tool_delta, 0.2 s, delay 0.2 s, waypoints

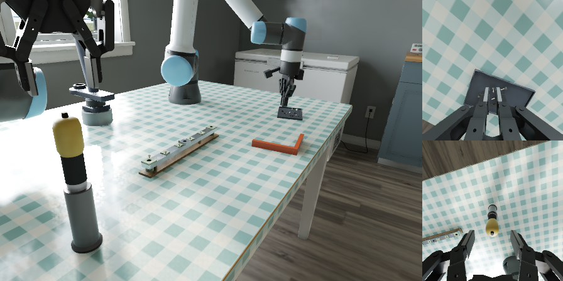R -176 66 345, 0 100 1, -75 0 -67, 63. L 299 280 1096, -3 100 -1, -10 1 100, 11. Camera 342, 1 39 92, 100 -3 0

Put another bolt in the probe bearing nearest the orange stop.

R500500500501498501500 L498500519500499501500
